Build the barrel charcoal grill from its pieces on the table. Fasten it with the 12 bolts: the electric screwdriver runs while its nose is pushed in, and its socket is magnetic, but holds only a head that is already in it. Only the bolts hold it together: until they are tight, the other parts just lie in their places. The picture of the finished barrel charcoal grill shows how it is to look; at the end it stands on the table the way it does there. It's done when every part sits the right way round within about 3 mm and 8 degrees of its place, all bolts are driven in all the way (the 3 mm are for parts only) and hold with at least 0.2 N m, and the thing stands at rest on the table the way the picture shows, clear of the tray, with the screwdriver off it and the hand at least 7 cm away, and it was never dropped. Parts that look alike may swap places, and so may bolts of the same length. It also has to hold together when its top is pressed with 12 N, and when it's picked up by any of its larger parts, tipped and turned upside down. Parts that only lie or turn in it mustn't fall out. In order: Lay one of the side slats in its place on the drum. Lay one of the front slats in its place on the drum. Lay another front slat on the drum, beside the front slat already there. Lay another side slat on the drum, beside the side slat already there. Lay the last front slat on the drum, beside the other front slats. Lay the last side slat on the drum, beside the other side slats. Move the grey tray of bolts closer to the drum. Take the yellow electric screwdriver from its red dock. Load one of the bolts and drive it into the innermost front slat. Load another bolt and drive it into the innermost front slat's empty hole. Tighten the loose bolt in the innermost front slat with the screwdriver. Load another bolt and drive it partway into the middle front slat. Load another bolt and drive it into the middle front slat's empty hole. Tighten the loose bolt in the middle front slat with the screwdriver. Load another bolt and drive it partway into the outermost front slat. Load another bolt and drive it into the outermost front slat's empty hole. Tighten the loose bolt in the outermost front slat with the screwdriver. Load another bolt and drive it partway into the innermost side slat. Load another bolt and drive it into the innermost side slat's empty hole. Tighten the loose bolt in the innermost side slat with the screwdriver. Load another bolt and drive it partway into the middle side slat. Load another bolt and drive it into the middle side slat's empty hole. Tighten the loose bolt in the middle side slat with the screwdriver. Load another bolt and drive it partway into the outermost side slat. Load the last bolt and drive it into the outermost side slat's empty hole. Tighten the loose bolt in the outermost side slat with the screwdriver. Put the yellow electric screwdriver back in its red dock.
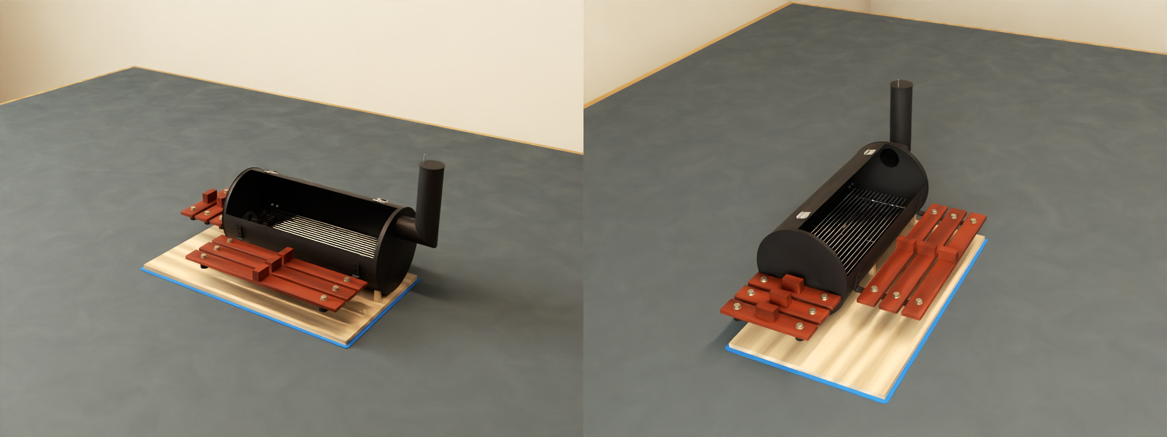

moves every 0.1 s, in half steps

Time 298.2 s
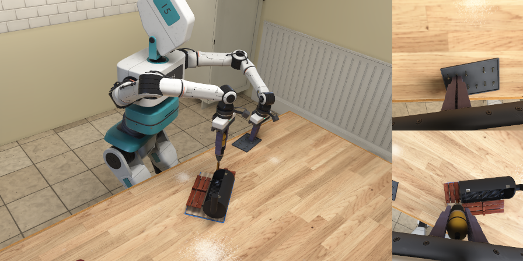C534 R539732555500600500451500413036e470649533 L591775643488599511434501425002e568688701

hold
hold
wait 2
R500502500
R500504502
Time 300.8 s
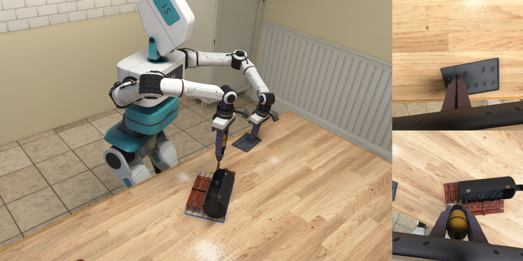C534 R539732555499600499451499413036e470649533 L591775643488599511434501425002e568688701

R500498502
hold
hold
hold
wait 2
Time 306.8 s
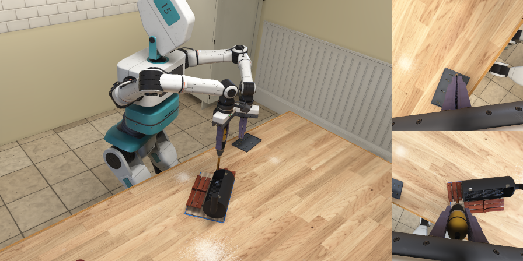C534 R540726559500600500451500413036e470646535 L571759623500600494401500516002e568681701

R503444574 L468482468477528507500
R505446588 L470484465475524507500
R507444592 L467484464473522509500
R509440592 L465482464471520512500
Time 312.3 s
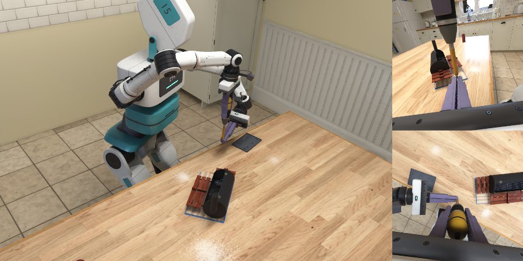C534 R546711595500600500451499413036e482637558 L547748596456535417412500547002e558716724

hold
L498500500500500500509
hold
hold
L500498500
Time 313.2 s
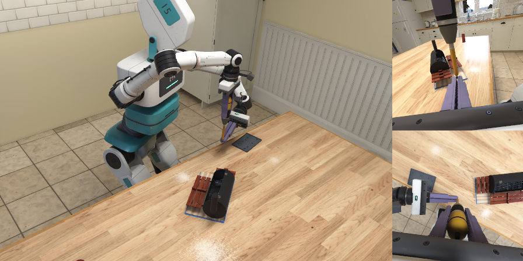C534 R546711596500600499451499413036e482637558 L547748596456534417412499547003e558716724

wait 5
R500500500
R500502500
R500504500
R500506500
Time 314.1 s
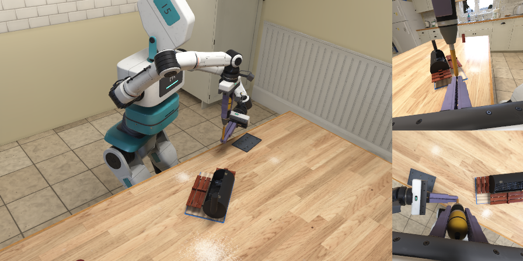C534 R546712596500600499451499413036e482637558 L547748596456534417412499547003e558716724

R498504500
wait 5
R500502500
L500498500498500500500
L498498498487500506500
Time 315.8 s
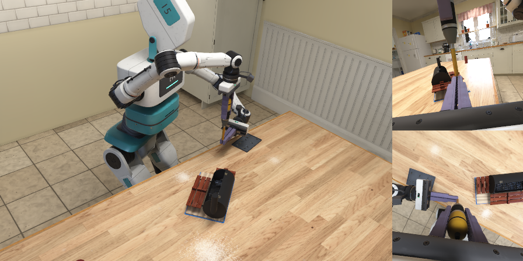C534 R546713595499600499451499413036e483638558 L546748595453502412412499547003e549733722

L498496498496500502500
hold
hold
R502498502
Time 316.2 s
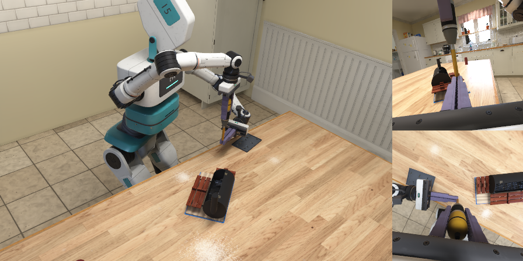C534 R546713595499600499451499413036e483638557 L546748595453500412412499547003e548734722

R502494502
R500494502 L500496500
R500498502
hold
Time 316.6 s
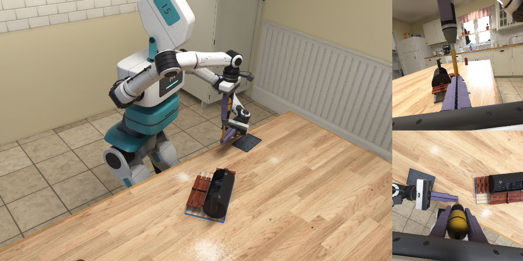C534 R546712595499600499451499413036e483637558 L546747595453499412412499547002e548734722

hold
hold
L498500500500500500514
hold
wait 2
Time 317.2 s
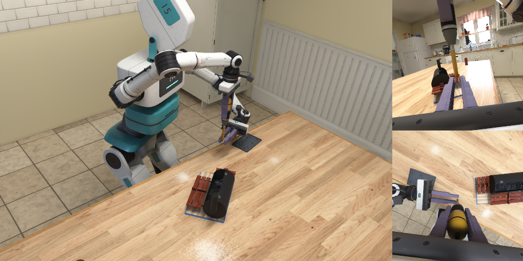C534 R546713596499600500451499413036e483638557 L546747595453499412412499547016e548734722

hold
hold
L500502500
hold
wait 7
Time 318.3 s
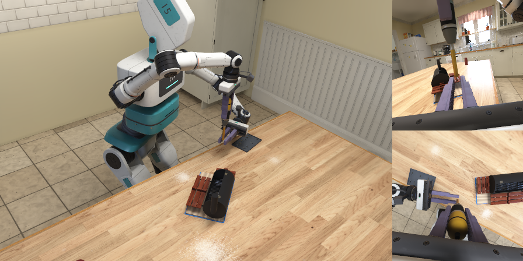C534 R546712595500600500451499413036e483638557 L546748595453499412412499547016e548734722

hold
hold
hold
hold
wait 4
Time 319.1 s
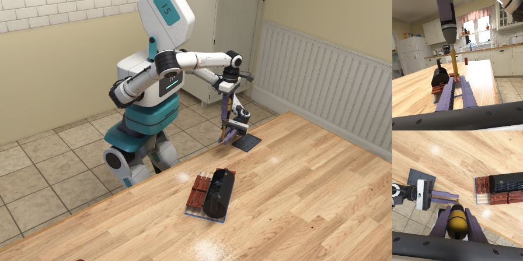C534 R546712595500600500451499413036e483638557 L546748595453499412412499547016e548734722

hold
hold
hold
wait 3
R500494500
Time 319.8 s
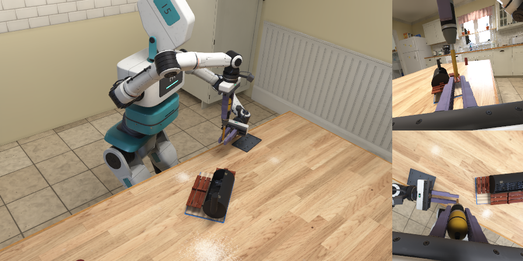C534 R546712595500600500451499413036e483638557 L546748595453499412412499547016e548734722

R498484500
R498476498
R495472493 L500500500
R496476480 L502500502504500498500
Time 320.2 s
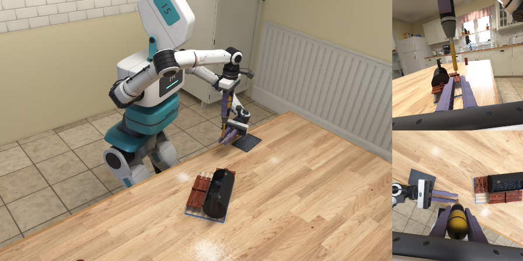C534 R545708595500600499451499413036e481637557 L546748595453499412412499547016e548734722

R498490464 L503502506511500495500
R500508448 L505506509519500490500
R508520431 L507510511527500487500
R515526420e494516468 L510510513530500484500
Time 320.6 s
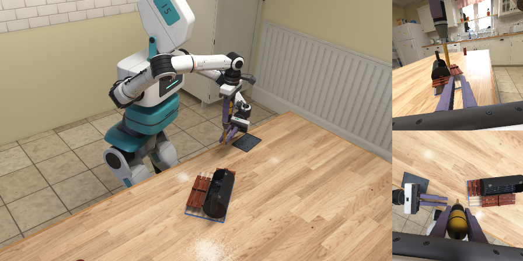C534 R546710581500600500451500413036e479639551 L547749597454518413412499547016e552727724

R518528417 L512510517532498482500
R520528415 L512512519532498482500
R520532413 L512512519532498484500
R520536417 L514512518532498484500e524438497
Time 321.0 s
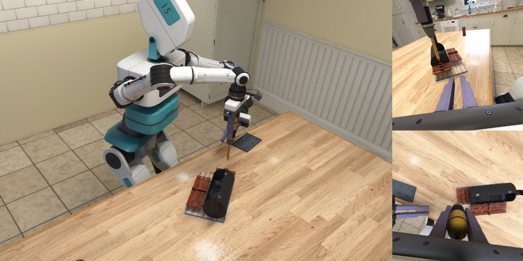C534 R550717565499600500452500413036e479644544 L550751600458541419411499546016e557714726

R514534432 L514512518532498484500
R508530453 L514512518534496484500
R501530476 L513512521534496484500
R499526492 L515512522532494484500
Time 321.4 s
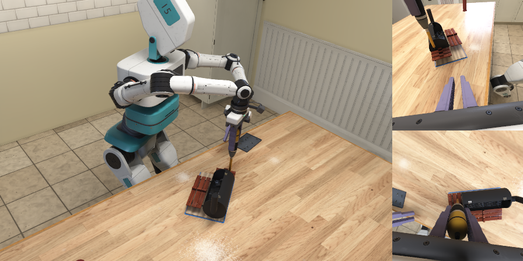C534 R552726553499600500451499413036e479650540 L553754605468567433409499542016e562702724

R498512500 L515512524532492484500
L517512524533492486500
L517510526533490486500
L517510526533488486500
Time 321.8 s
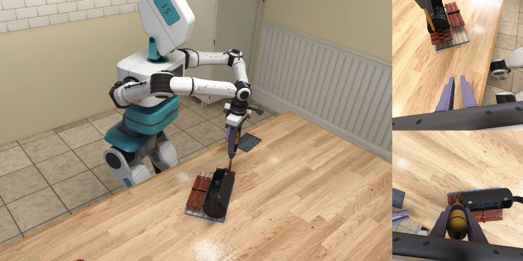C534 R552727553499600500451499413036e479650539 L557757610481584450407500536016e564694720

L517512526533488488500
L517512526533486490500
L519510526531484490500
L519510528531482492494
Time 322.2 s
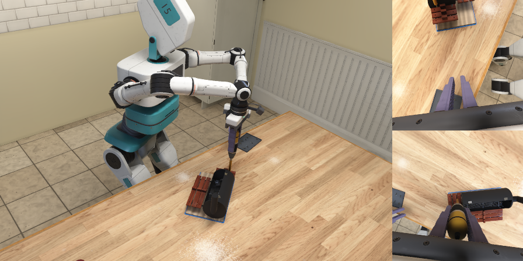C534 R552726553499600500451499413036e479650539 L560759615491594468404500526016e567689712

L519512528529480492500e507474461
L517512528528478495500
L515510528526476497504
L515510528526474497500
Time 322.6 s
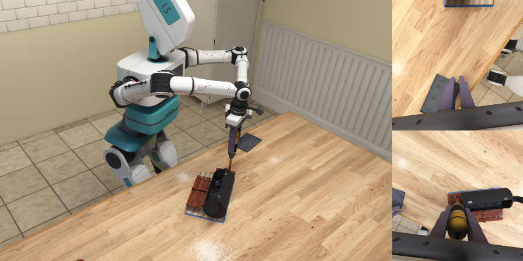C534 R552726553499600500451499413036e480650539 L564762621499599488400500510010e568684704

L515508528524472497500
L515506526520470500500
L513508525516468502500
L513510523514468502500
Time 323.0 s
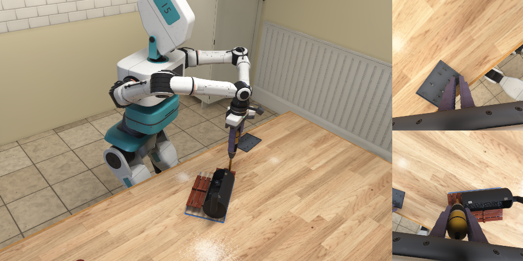C534 R552726553499600500451499413036e480650539 L568764628499600505401500483010e568683699

L513508523514466502500
R500498500 L513506525512466503500
L511506525508466503500
L511508523506464503500
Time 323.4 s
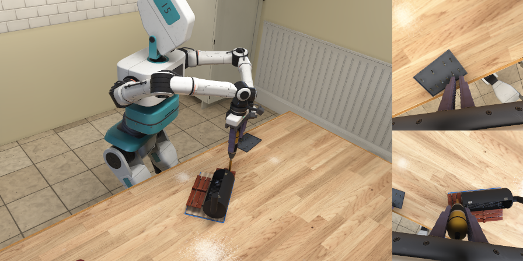C534 R552727553499600500451499413036e480650539 L571765633494599512409500458010e568684699

L511508521506464501500
L512506519504464502500
L510506517502464502500e498498514
Re498500504 L510506517502466502500
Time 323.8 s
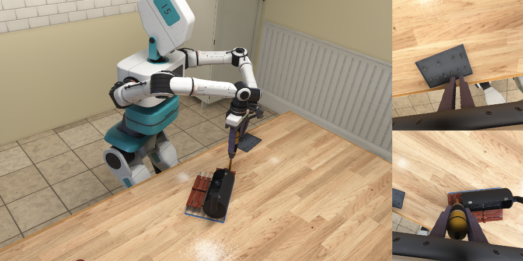C534 R552727553499600500451500413036e479651539 L574767637490599513424500434010e568684701

L512506517502466500500
L510510515500470500500
L505518509500480500500
L502518504500488500500
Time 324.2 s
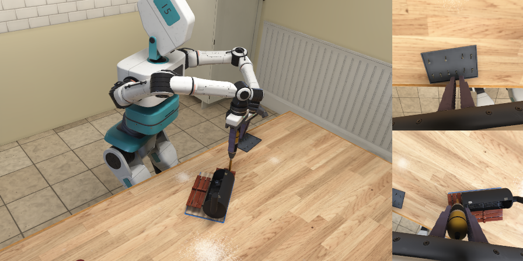C534 R552726553500600500451499413036e479650540 L576770640487599511438501421010e568685704

L500510502
hold
hold
hold
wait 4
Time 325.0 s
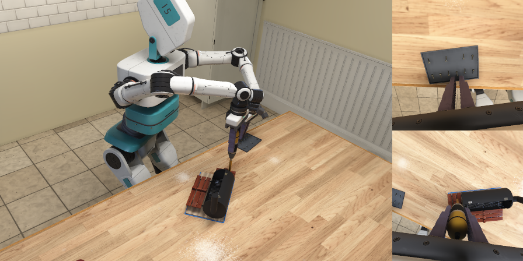C534 R552727553499600500451499413036e479650540 L576771640487599511439501420010e568686704

hold
hold
hold
hold
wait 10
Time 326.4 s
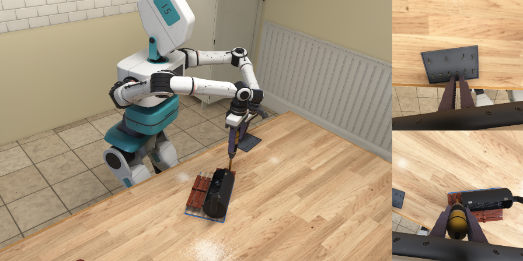C534 R552727553499600500451499413036e479650540 L576771640487599511439501420010e568686704

hold
hold
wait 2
R504500498 L500502500
R511504489 L500508500
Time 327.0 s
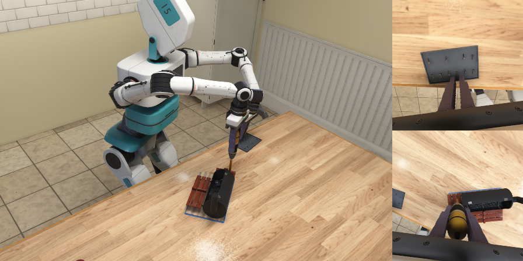C534 R553727553499600500451500413036e480650540 L576771640487599511439501420010e568686704

R514508486 L498512500
R511510491 L498512500
R506510497 L498510500
hold
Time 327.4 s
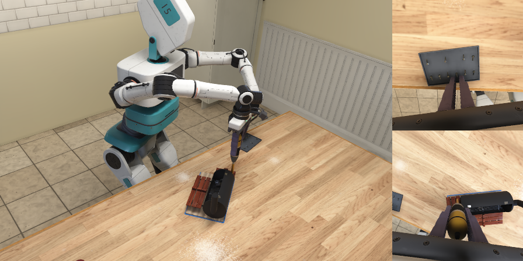C534 R555730551499600500451499413036e482652540 L575773640487599511439501421010e568687704

hold
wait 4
R500498498
hold
hold
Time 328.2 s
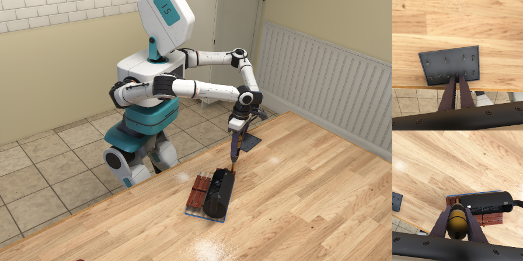C534 R555729551499600500451499413036e482653540 L575773640487599511439501420010e568687704

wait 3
R500498500
R500502500 L500504500
R502504500 L500508500
L500508502
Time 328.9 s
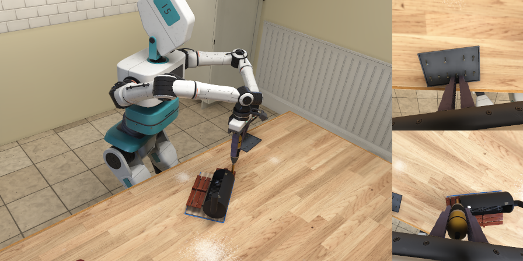C534 R555730551499600500451499413036e482653540 L575774640487599511439501420010e568688704

L502508502
L502506502
L500506500
hold
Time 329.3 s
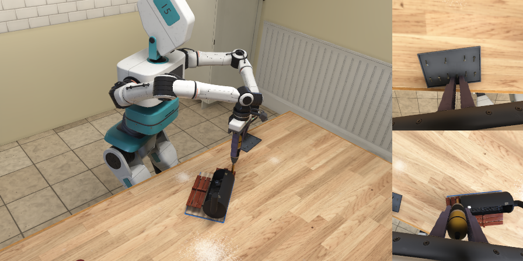C534 R555730551499600500451499413036e482653540 L576775640487599511439501420010e568688704

hold
hold
hold
L500504500500500500490
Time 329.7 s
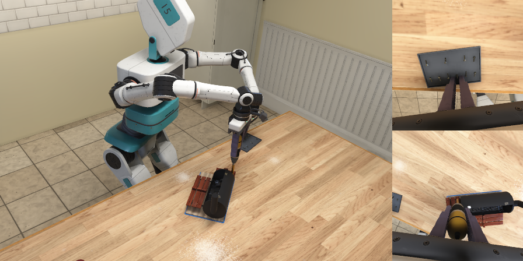C534 R555730551499600500451499413036e482653540 L576775640487598511439501420010e568688703

R500500502
R498502502
R498504500 L500504500
R500502498
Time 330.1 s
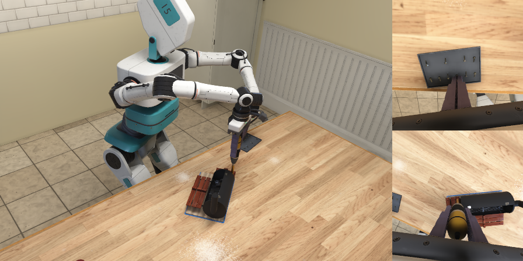C534 R555731551500600500451499413036e482653539 L576775640487598511439501420002e568688703

R502502500
hold
hold
hold
hold
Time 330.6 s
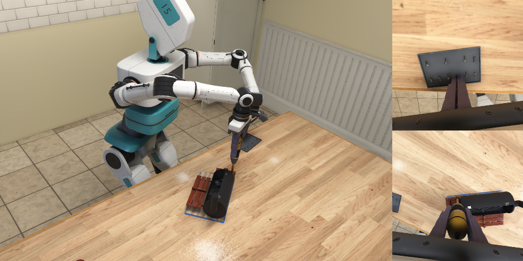C534 R555731551499600500451499413036e482653540 L576775640487598511439501420002e568688703

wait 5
R500502502
R500502504
R501504506
hold
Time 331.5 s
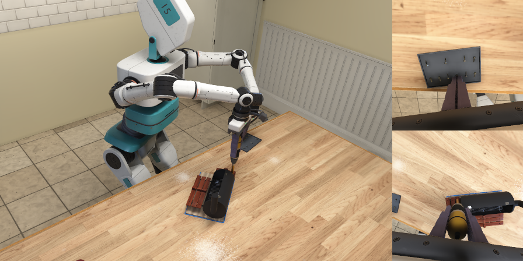C534 R555732551499600498451498413036e482653540 L576775640487598511439501420002e568688703

hold
R500502500
R500502498
R499502494
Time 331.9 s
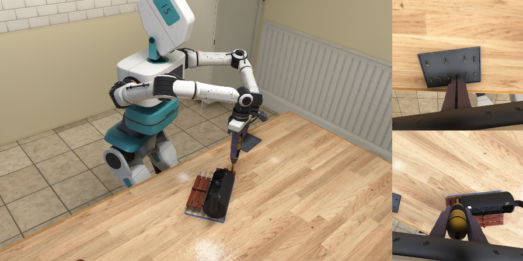C534 R555732551499600499451499413036e482653540 L576775640487598511439501420002e568688703

hold
R500504496
hold
R502504500
hold
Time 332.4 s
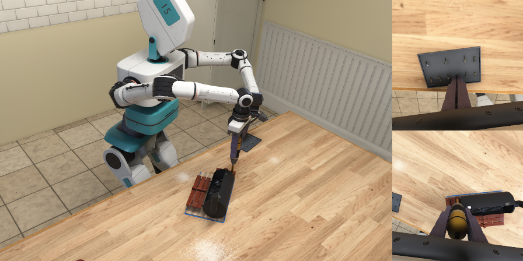C534 R555732551500600500451500413036e482654539 L576775640487598511439501420002e568688703

R502502502
R502504504
R503504506
R503504506
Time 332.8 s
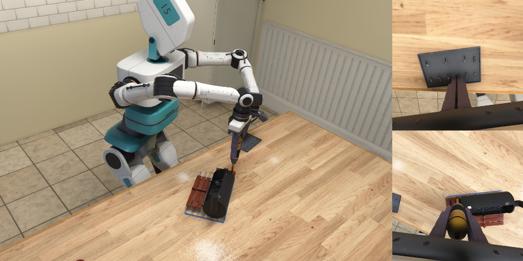C534 R555732551499600499451499413036e483654540 L576775640487598511439501420002e568688703

R501502506
R500502502
R500500500
hold
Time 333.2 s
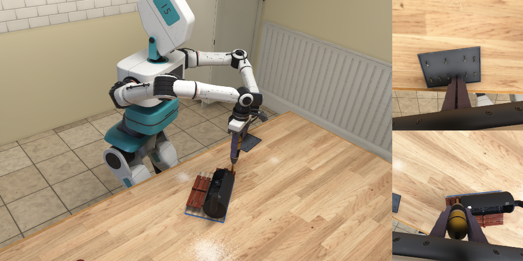C534 R555731551499600499451499413036e482653540 L576775640487598511439501420002e568688703

hold
hold
hold
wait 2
R500504500
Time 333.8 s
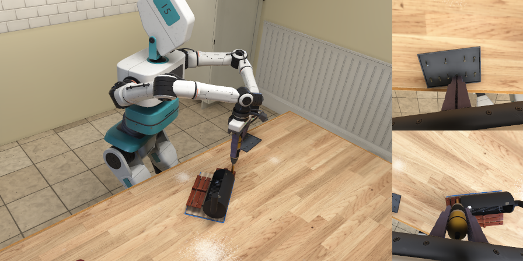C534 R555731551499600499451499413036e482653540 L576775640487598511439501420002e568688703

R500508500
R500510498
R500510500
R502508500
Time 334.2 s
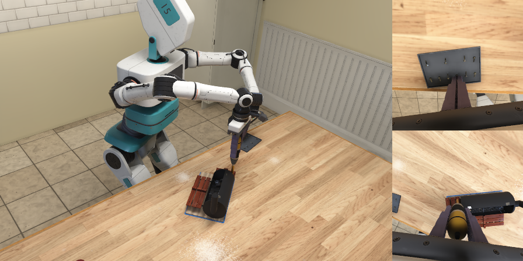C534 R555732551500600499451499413036e482654539 L576775640487599511439501420002e568688703

R502508500
hold
hold
hold
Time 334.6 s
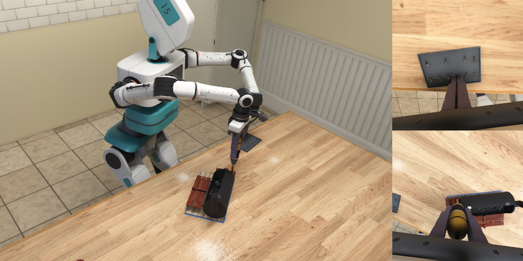C534 R555732551499600499452499413036e483654540 L576775640487599511439501420002e568688703

hold
hold
R500506500
hold
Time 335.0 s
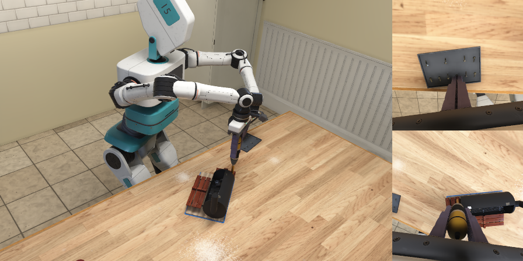C534 R555732551499600499452499413036e483654540 L576775640487598511439501420002e568688703

hold
hold
hold
hold
